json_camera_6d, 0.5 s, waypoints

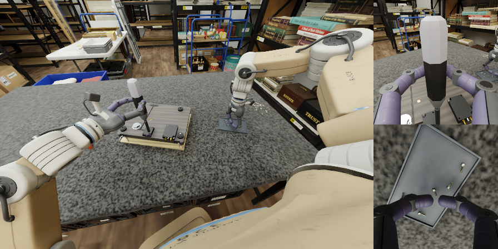R 240 2 659, 8 69 72, 26 68 -68, 6, tips 0 -11 130, 0 11 130. L -165 -77 417, 44 -57 70, 90 30 -31, 25, tips 0 21 145, 0 -21 146. Base. Head -29 46. Camera 1255, 0 -70 -72
{"right": {"position": [0.240, 0.002, 0.659], "rotation": [0.962, -0.243, 0.127, 0.262, 0.682, -0.682], "gripper": 0.006, "thumb": [0.000, -0.011, 0.130], "index": [0.000, 0.011, 0.130]}, "left": {"position": [-0.165, -0.077, 0.417], "rotation": [0.034, -0.764, -0.645, 0.899, 0.305, -0.314], "gripper": 0.025, "thumb": [0.000, 0.021, 0.145], "index": [0.000, -0.021, 0.146]}, "base": [0.000, 0.000, 0.000], "head": [-0.513, 0.796]}

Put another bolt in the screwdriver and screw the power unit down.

{"right": {"position": [0.240, 0.002, 0.659], "rotation": [0.962, -0.243, 0.127, 0.263, 0.682, -0.682], "gripper": 0.006, "thumb": [0.000, -0.011, 0.130], "index": [0.000, 0.011, 0.130]}, "left": {"position": [-0.166, -0.071, 0.423], "rotation": [0.033, -0.763, -0.646, 0.899, 0.305, -0.314], "gripper": 0.010, "thumb": [0.000, -0.008, 0.131], "index": [0.000, 0.023, 0.119]}, "base": [0.000, 0.000, 0.000], "head": [-0.512, 0.796]}
